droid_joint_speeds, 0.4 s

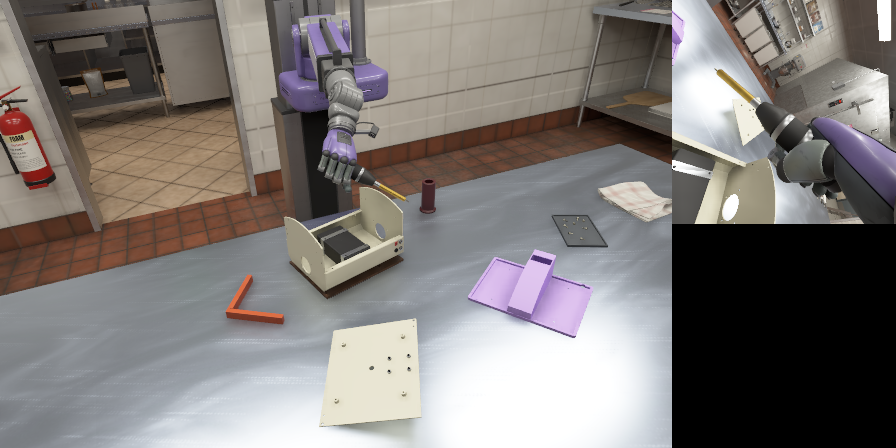R joints 12 84 53 -29 -34 8, 711 -201 222, 16 -44 -89, 96 -14 25, 0, tips 37 66 101, 19 32 75, 5 29 74, -8 26 68, -21 28 64. Torso joints 692. Base. Camera 1576 -480 711, -81 26 -53, 34 94 -6

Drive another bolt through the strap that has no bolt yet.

[0.02, 0.00, 0.051, -0.68, 0.04, -0.51, 1.00, 0.000, 0.000, 0.000, 0.000, 0.000, 0.000, 0.000, 0.003, 0.002, 0.000, 0.000, 0.000, 0.000, 0.000, 0.000, 0.000, 0.000, 0.000, 0.000]
